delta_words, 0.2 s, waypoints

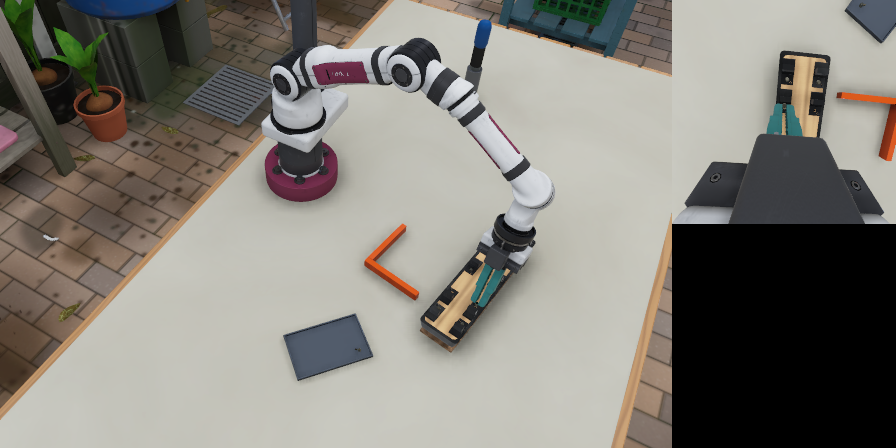R 274 928 578, -21 95 -25, -77 0 64, 5. Camera 1764, 0 78 63, 100 -1 0

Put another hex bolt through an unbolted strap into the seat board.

R right 2 down 5 away 1 tipaway 0 open 1
